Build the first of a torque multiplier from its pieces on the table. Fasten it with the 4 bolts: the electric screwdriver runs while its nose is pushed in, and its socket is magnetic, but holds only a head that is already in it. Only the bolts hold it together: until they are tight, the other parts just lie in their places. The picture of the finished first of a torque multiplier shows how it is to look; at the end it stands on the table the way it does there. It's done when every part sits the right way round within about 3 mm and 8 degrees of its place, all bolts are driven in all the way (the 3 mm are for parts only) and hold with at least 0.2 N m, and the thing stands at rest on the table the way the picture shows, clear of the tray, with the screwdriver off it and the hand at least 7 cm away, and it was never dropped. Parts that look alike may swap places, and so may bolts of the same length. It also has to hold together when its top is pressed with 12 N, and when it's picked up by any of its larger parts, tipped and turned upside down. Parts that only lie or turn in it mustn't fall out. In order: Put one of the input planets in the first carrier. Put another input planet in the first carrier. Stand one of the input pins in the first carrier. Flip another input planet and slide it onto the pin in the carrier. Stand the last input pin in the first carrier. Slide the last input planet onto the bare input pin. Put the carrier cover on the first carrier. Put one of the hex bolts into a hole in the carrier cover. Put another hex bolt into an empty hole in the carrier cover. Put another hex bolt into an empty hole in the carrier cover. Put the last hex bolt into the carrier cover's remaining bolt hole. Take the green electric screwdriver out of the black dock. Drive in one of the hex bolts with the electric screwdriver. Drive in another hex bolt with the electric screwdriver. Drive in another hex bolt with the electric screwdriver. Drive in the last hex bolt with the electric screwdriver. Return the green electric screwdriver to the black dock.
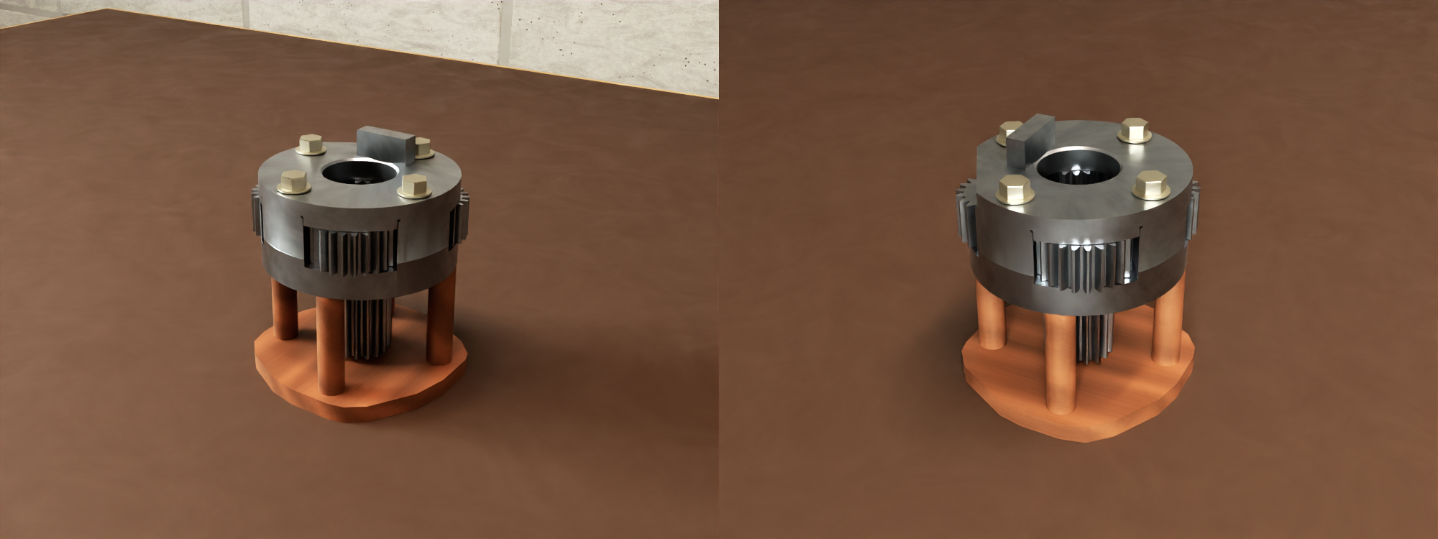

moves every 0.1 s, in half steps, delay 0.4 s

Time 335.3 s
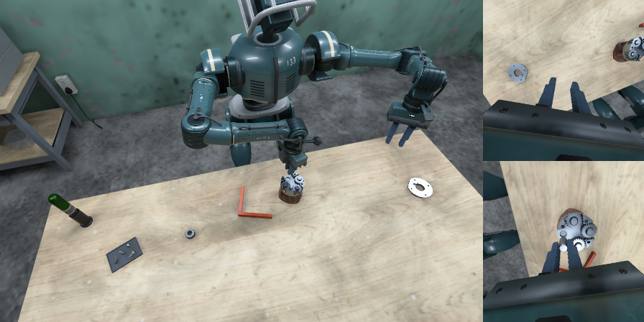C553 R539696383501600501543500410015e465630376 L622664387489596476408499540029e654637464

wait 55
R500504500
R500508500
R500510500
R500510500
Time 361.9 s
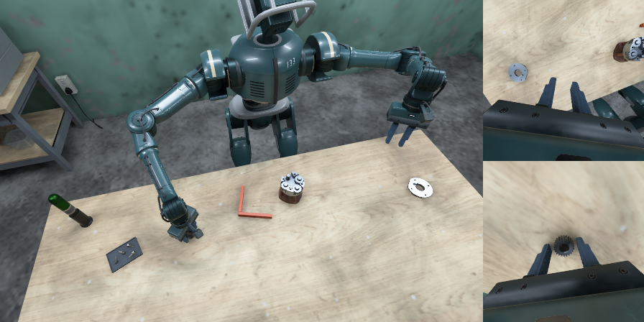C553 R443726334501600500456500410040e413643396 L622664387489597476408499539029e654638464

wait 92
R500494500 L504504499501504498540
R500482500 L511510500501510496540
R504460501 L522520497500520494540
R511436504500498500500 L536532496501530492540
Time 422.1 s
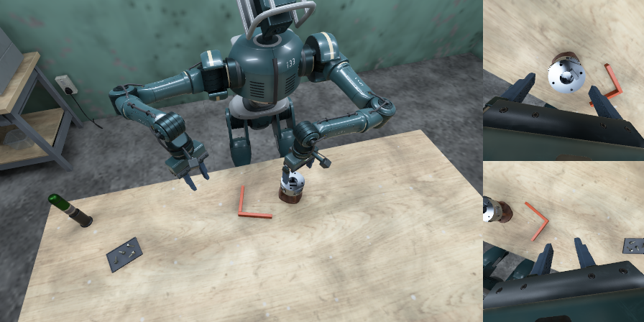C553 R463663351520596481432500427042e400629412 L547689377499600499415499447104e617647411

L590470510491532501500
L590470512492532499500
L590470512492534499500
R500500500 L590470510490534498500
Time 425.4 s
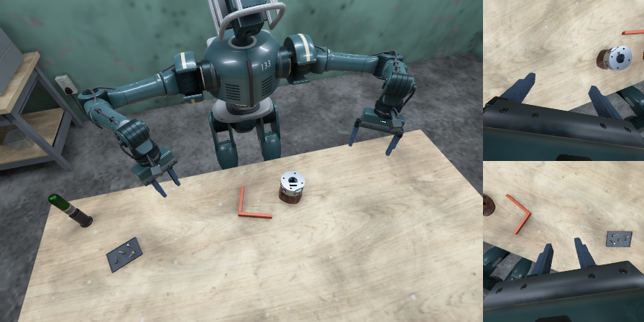C553 R436663345520596481432500427042e372627406 L596664381489597476408500539104e625638457

B500477500
B500481500
B500486500
B500491500
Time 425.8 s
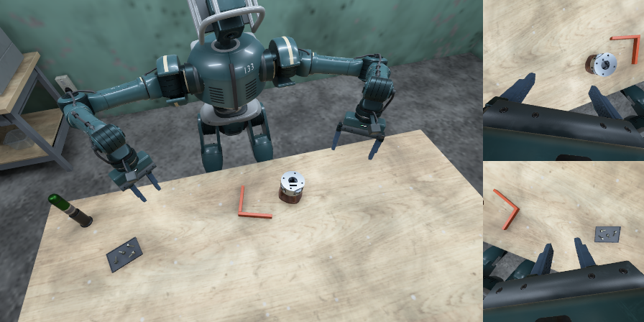C553 R422663342520596481432500427042e358627403 L581664378489597476408500539104e612638454

hold
hold
hold
hold
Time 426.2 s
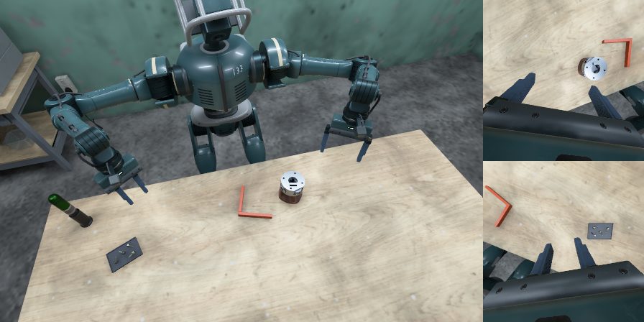C553 R415663340520596481432500427042e352627401 L574664376489597476408500539104e606638453

hold
hold
hold
hold
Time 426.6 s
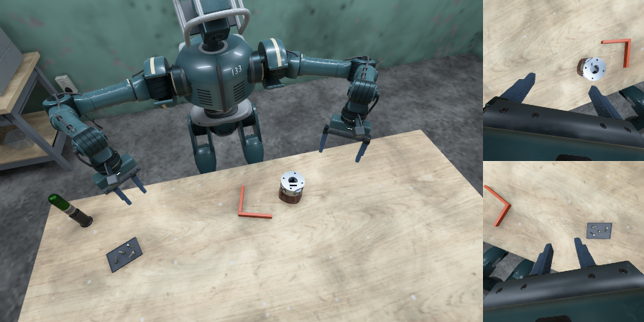C553 R415663340520596481432500427042e352627401 L574664376489597476408499539104e606638453

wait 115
R498502499500502500490
R497506497503512499500
R492512493506524496500
R487522484510542495500
R480530480515558495500
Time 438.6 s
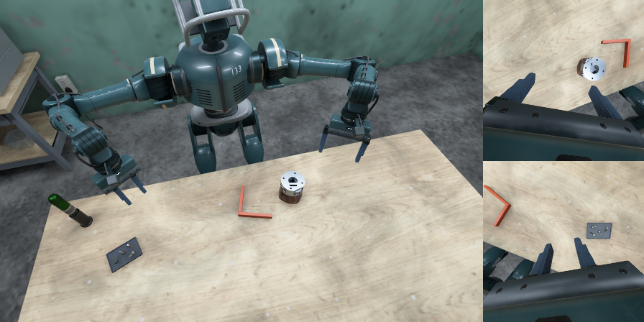C553 R415663340520596481431500427039e352627401 L574664376489597476408499539104e606638453

R475532476515568493500
R473536475515574493500
R473536475515574493500
R475536476515574493500e505500493
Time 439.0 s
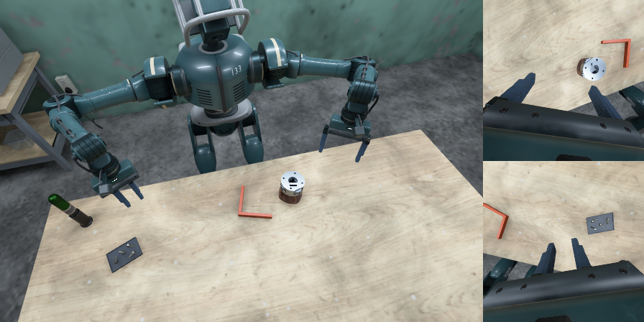C553 R412668337518597483413507452032e352628400 L574664376489597476408499539104e606638453

R475534476513574494500
R475534474512574496500
R474536473512576496500
R475536474512576496500
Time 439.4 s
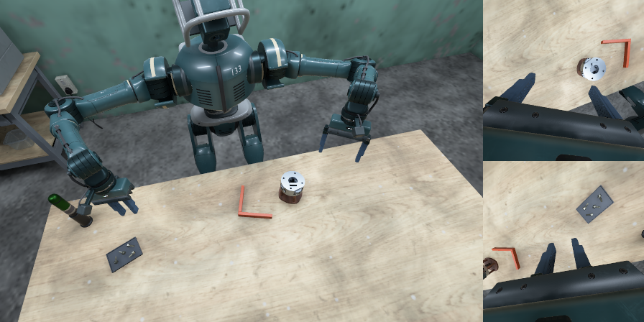C553 R405676332514598486402515508032e353629399 L574664376489597476408500539104e606638453

R475534476512576496500
R475534476512576496500e512500485
R475536476510574497500
R475534474509574499500
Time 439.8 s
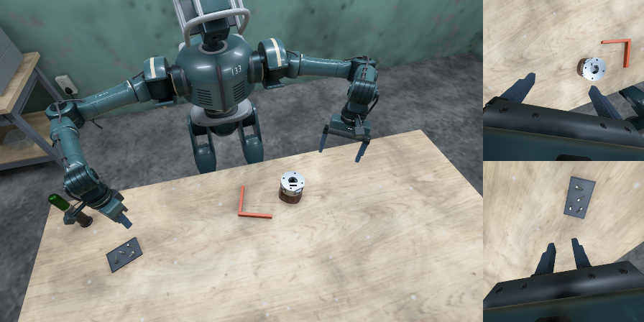C553 R400684326510599489423515562032e355631396 L574664376489597476408500539104e606638453

R475536474509576499500
R474536473509576499500
R473536475508576501500
R475534476506576500500e520504480
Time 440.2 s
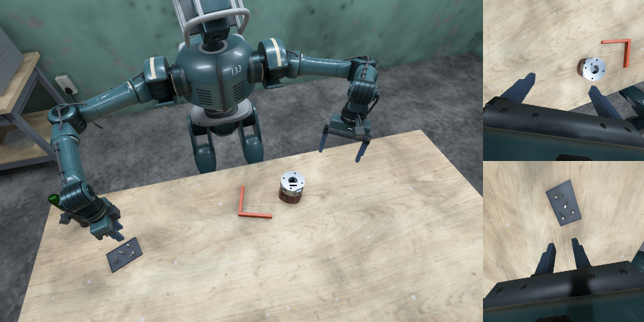C553 R394692321507600493471509595032e358632392 L574664376489597476408500539104e606638453

R475534476506576502500
R473534475506576502500
R475536476506576502500
R475538476506574502500
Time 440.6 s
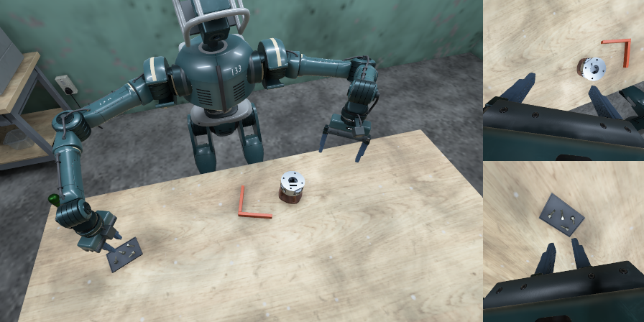C553 R389700315504600496529502596032e363634387 L574664376489597476408500539104e606638453

R478544479503568503500
R483548483503554503500
R489542490501530503500e525516484
R496530494499510502500 Le500498500
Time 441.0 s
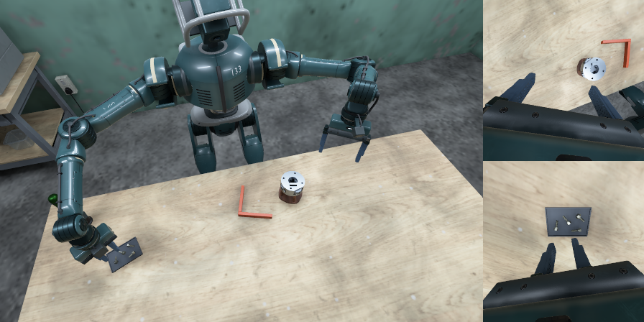C553 R383708309501600500577499563032e369637382 L574664376489597476408500539104e606638453

R498516499e503504497
hold
hold
R500500500500500500500
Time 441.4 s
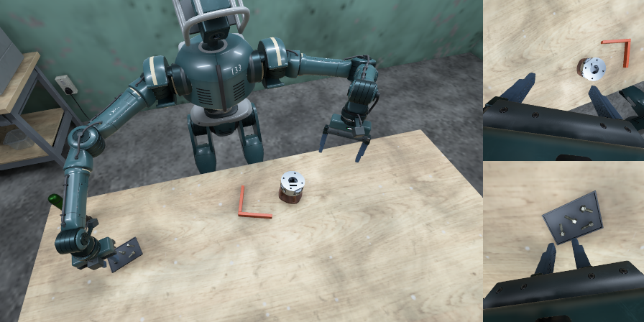C553 R381717307500600501591500541032e374642378 L574664376489597476408500540104e606637453

R500500500
hold
hold
hold
hold
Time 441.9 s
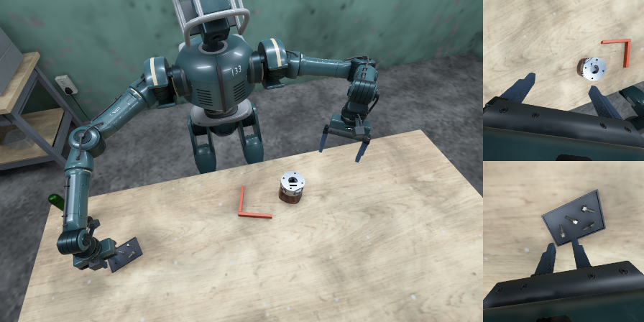C553 R381718307500600501591500541032e374641378 L574664376489597476408499539104e606638453

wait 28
R500500500500500500487
R500506500
R500512500
R502516501
R502520501
R503520499
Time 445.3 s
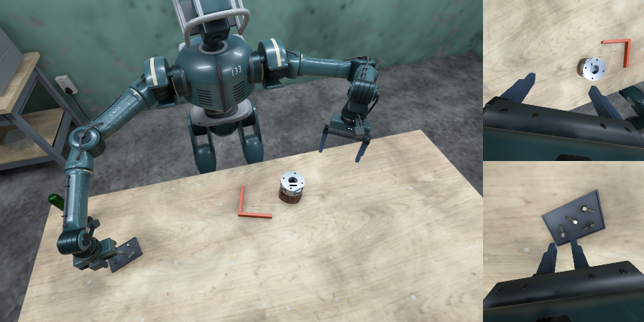C553 R381718307500600501591500541019e374642378 L574664376489597476408499539104e606638453

R501520498
R500518500
R500514500
R501508498
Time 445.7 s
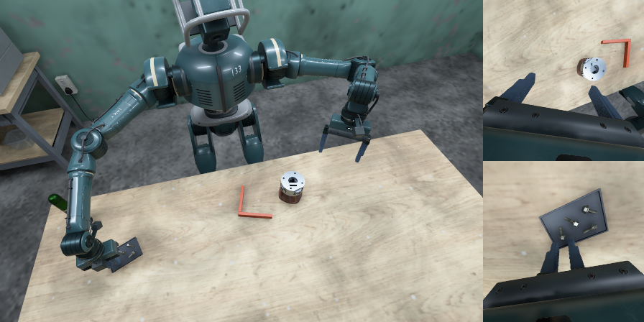C553 R381722307500600501591500541019e375644377 L574664376489597476408499539104e606638453

hold
R500500500
R499500502500500500481
hold
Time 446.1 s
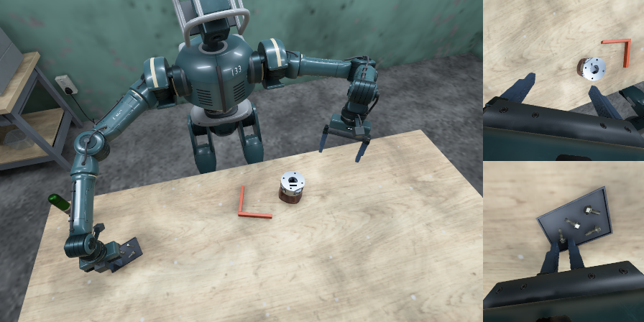C553 R381725306500600501591500541019e376646377 L574664376489597476408499539104e606638453

hold
hold
hold
hold
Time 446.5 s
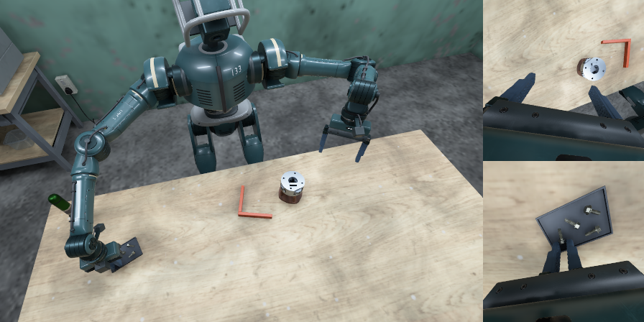C553 R381725307500600501591500541011e376646377 L574664376489597476408499539104e606638453

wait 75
R500492500 L500500500500502500500
R500480500 L500500500499508502500
R506460502500492500500 L498500499498516506500
R516438508499478497500 L496500501497522508500
R531442515500458494500 L496500501495528507500
R544464520501438492500e481478512 L496498501493534508500
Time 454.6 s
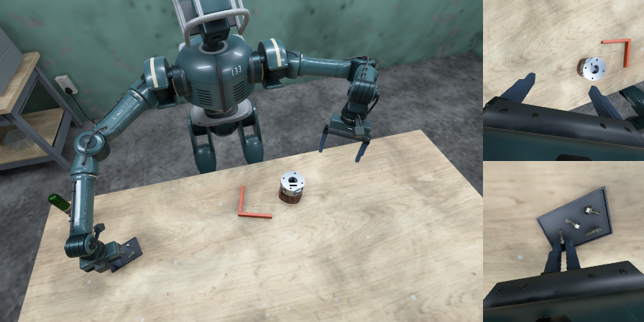C553 R381724307500600501591500541010e375645377 L574664376489597477409499541104e606638453

R553484524499428491500 L496498501492534510500e502502511
R554490526497428490500 L496498501492534510500
R555490524495428490500 L496498501490534511500
R552494526495428492500 L496502501488534510500
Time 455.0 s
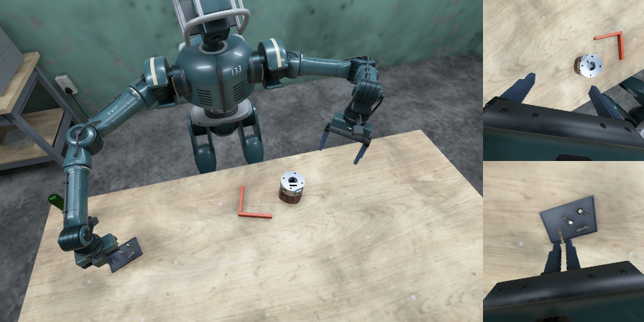C553 R386713309502600501579498562010e370639380 L573664376479595477418496558104e606640454

R553492524493428491500 L496498499488530509500
R554492526493426489500 L496498501488528509500
R552492526491426490500 L496498499489522507500
R552492526491428490500 L498498499494514504500
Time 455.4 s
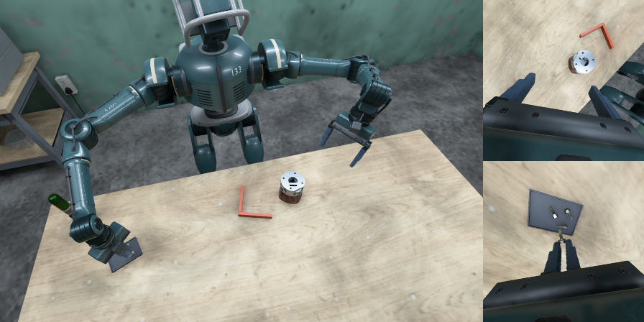C553 R398710315509600501533496594010e367637383 L572664376466591477437495578104e606639457

R552492526489428490500 L497498501497508503500
R553494524487428489500
R553494524486430491500e500498500
R555492524484430490500
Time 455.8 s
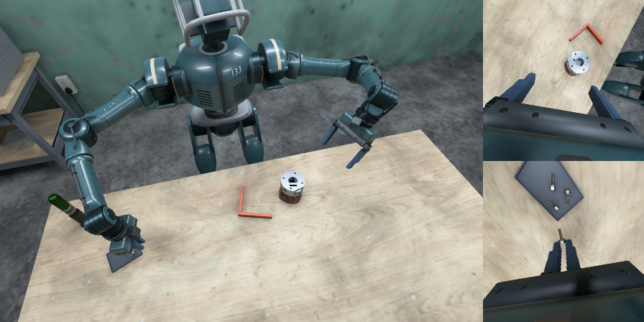C553 R409708320515599500477503597010e366638384 L572664376456587478453499588104e606640457

R555490524483428489500
R552490526483428489500 L500500500
R552492526481430489500
R553492524480430491500e506498496
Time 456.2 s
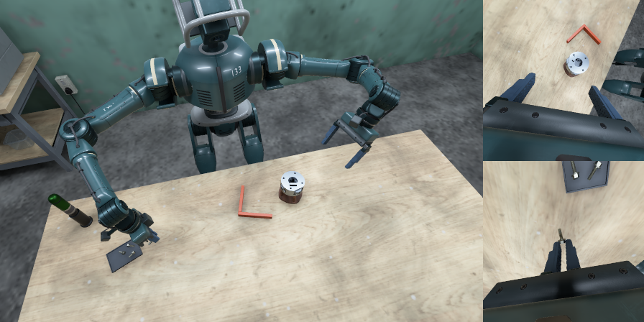C553 R421707326522598501430515570010e366638384 L571663376455587478455500589104e606640457

R552492526478430490500
R555492524476432489500
R552492526476432489500
R555490524476432489500
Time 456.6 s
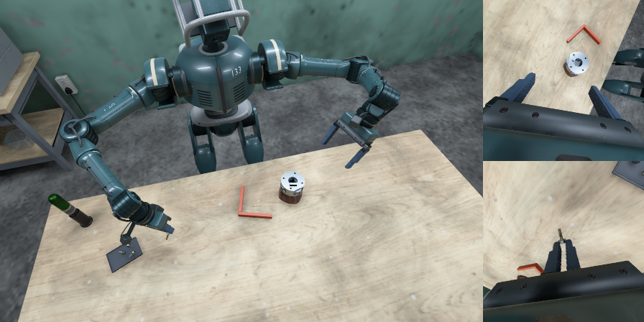C553 R433705331530596501406529520010e367639383 L571663376455586478455500589104e606640458

R555492524474432488500e512502490
R555492524472432490500
R553490524470432489500
R552490526470434489500
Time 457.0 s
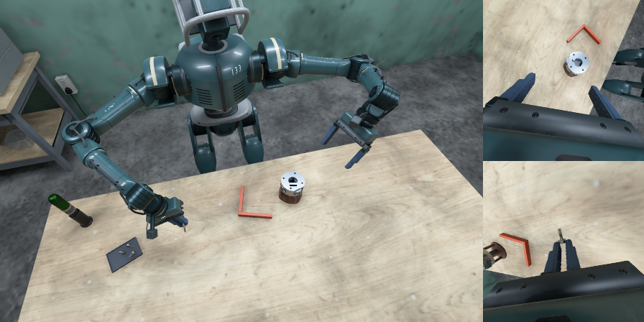C553 R445703337537593501413535464010e368641382 L571664376455587478455500589104e606639458

R552492526470434489500
R552494526468434488500
R553492524466436488500e517502487
R553490524466436488500
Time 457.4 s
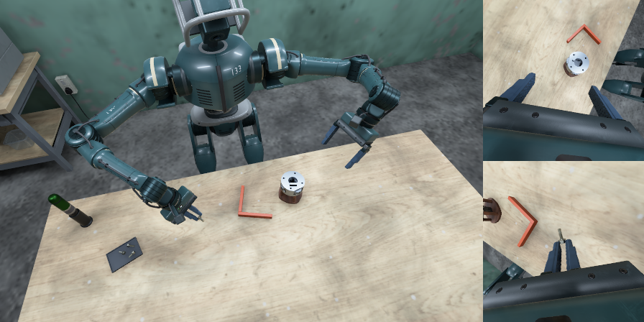C553 R458701342543590502447527419010e371642380 L571663376455587478455500589104e606639458

R553488524464436489500
R552490526464438489500
R552492526464438489500
R553492524462438488500
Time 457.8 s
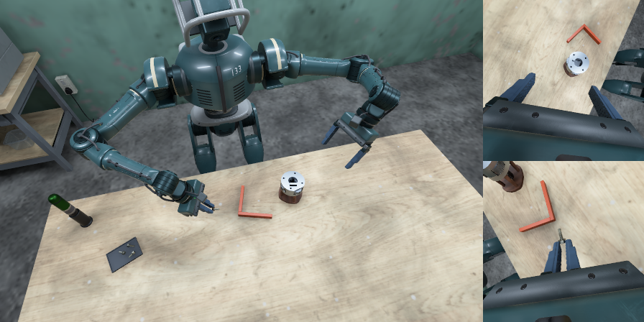C553 R470699347550587503496506400010e376644377 L571664376455587478455500589104e606641457

R553492524460440487500e526504488
R553492524458440487500
R552492526458440487500
R552492526457442489500
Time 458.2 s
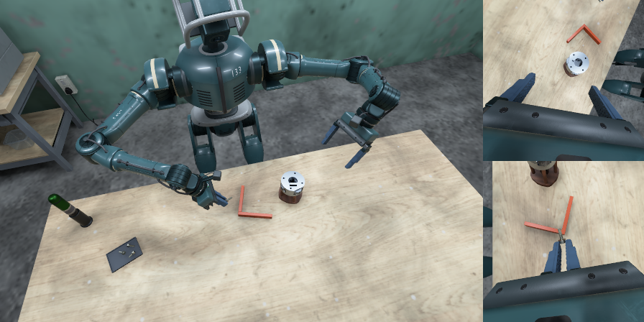C553 R482697353555583505542477412010e381646374 L571663376455587478455500589104e606641457

R552492526455442488500
R552492526455444488500e535500487
R552490526454444487500
R554488526454444487500
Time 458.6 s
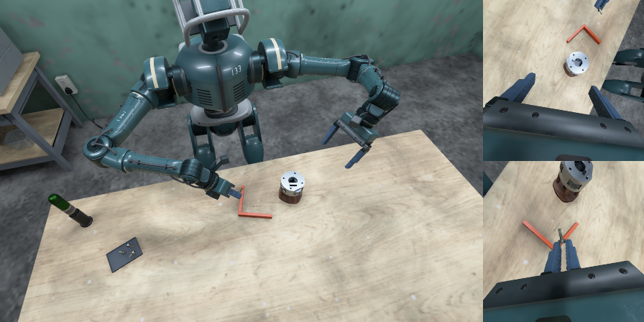C553 R494695359561579505571449452010e388647371 L571664376455587478455500589104e606640458

R554490526454446487500
R553492524452446487500
R553492524449448488500
R553490524449448488500
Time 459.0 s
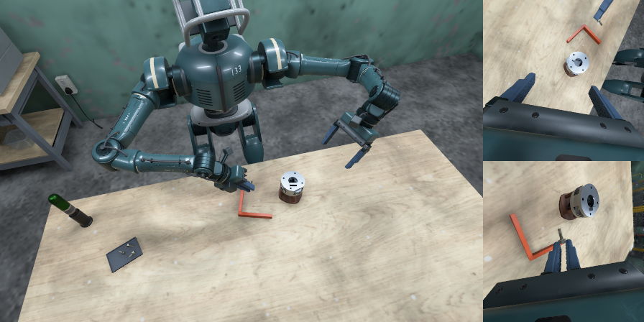C553 R506693365565575506575434506010e396648369 L571663376455587478455500589104e606640458

R551490523449448488500e541490492
R551492525447450487500
R551490525445452486500
R551490525447452487500
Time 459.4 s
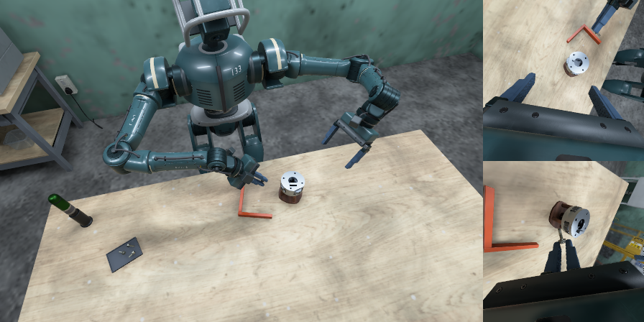C553 R518691371570571506555441559010e405648367 L571663376455587478455500589104e606640458

R549498522449454488500
R546510521453460489500
R531520515467472492500
R512526507484486496500
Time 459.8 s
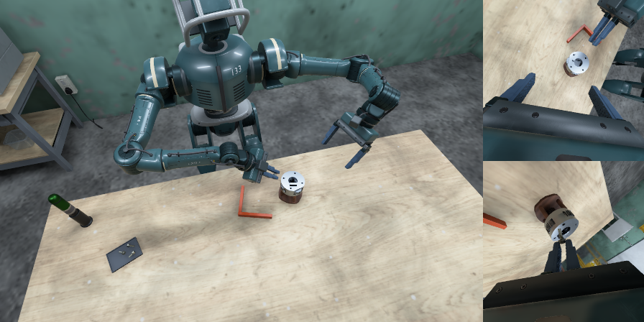C553 R529689376574567506521469593010e414646365 L571663376455587478455500589104e606640458

R502520501494496498500
hold
hold
hold
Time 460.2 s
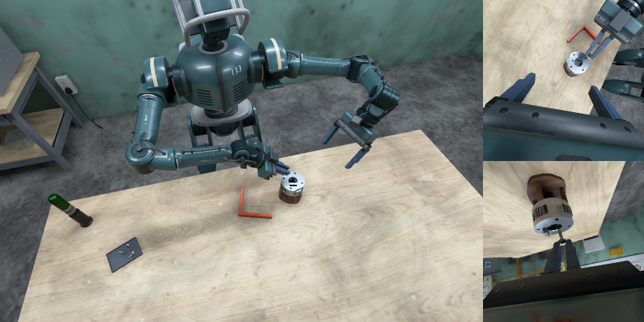C553 R537692380577563506493498600010e421647365 L571663376455587478455500589104e606640458

R500500500
hold
hold
hold
hold
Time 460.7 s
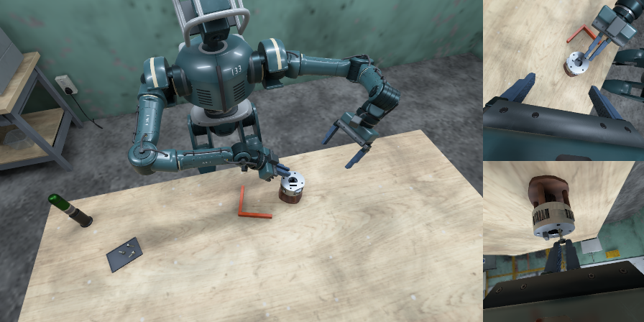C553 R537694380578563506493499600010e421648366 L571663376455587478455500589104e606640458

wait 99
R502504501
R503508499501500503500
R503508499
R502506501e504490499
R500506500501500496500e501488498
R498504499500500494500
R496502499500500487500e485506499
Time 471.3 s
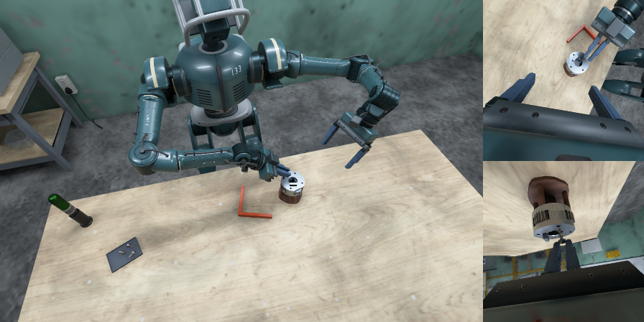C553 R538695380577564506493499600010e422648366 L571663376455587478455500589104e606640458

R496500499501500479500e478514503
R496500499503500475500e473528505
R496502501503500475500e469540508
R494504500503500475500e470548512
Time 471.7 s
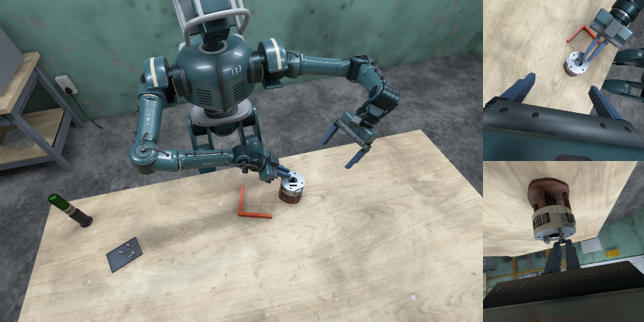C553 R538696380579561506493499600010e421647365 L571664376455587478455500589104e606640458

R496502501503500475500
R496504501502500477500
R496502501500500477500
R494502500502500477500
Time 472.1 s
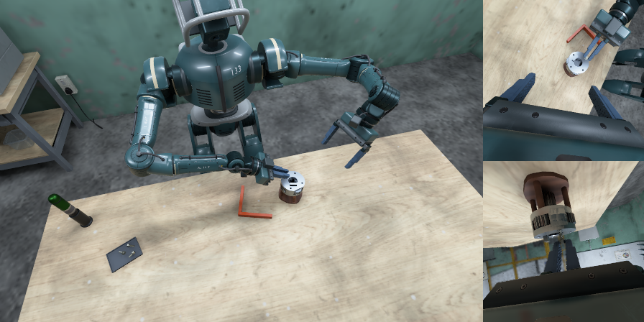C553 R536696380589545507493498600010e414655367 L571663376455587478455500589104e606639458

R494504500502500482500
R498508499502500490500
R500508500
hold
